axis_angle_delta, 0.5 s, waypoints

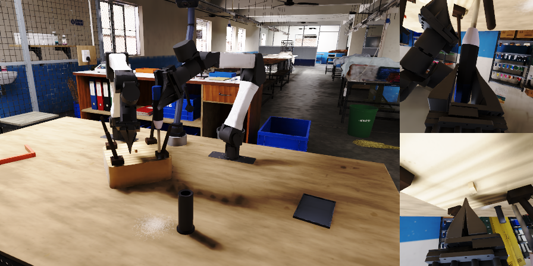R 382 15 858, 39 25 -88, -53 85 0, 0. L 362 123 1026, 78 -44 -44, 51 86 3, 34. Camera 1135 604 1220, -88 -37 -30, -39 92 2

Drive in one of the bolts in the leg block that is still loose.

right position: 0.0 0.0 0.1; rotation: 0.65 -0.51 0.56 0.3
left position: 0.0 0.0 0.0; rotation: 0.00 -0.81 -0.59 0.4; gripper: 2.4
